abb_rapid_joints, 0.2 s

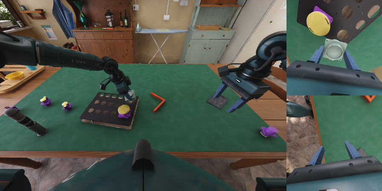R joints 98 75 -83 119 -80 100 -55, 370 -324 241, 0 4 -100, 99 16 1, 67. L joints 112 27 -127 93 -65 44 -27, 519 82 143, 15 -30 -94, 97 21 9, 63. Torso joints 355. Base. Head 0 44. Camera 111 0 527, 72 0 -70, 0 -100 0
T_ROB_R: MoveAbsJ [97.9,75.3,-83.5,118.8,-79.8,99.5,-54.6], vmax, fine, tool0;
T_ROB_R: g_MoveTo 67.1;
T_ROB_L: MoveAbsJ [112.2,27.2,-127.4,93.4,-65.3,44.5,-26.5], vmax, fine, tool0;
T_ROB_L: g_MoveTo 62.9;
Set_torso [355.3];
Set_base [0.0,0.0,0.0];
Set_head [0.0,44.1];

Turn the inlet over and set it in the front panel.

T_ROB_R: MoveAbsJ [98.2,74.8,-83.6,118.8,-81.1,101.7,-54.3], vmax, fine, tool0;
T_ROB_L: MoveAbsJ [112.2,22.8,-129.0,90.2,-69.5,47.7,-31.9], vmax, fine, tool0;
T_ROB_L: g_MoveTo 52.9;
